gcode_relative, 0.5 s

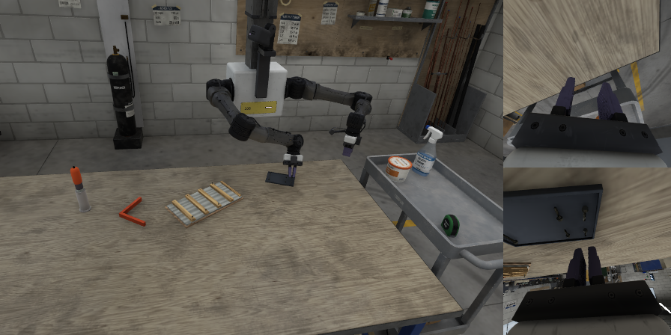R 454 80 54, 55 -19 -81, 33 95 0, 8. L 465 371 169, 0 0 -100, -73 68 0, 39. Base. Camera 1700 -562 969, -80 27 -54, 28 96 6

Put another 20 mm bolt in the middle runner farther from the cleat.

T1 G91 G1 X-0.5 Y0.6 Z-1.8 A-0.2 B0.1 C0.1 S9.2
